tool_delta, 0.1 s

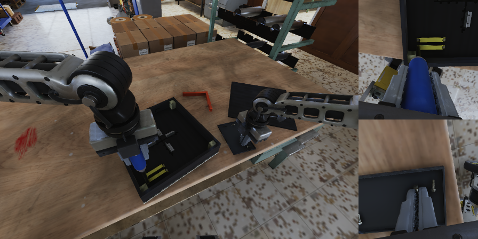R 253 500 331, 0 100 0, 36 0 -93, 4. L -101 325 172, 0 100 0, 94 0 35, 31. Base. Head -1 48. Camera 1275, 0 75 67, 100 0 0

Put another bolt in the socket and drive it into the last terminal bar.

R500500501500500500503 L500500504500500500469 B500500500
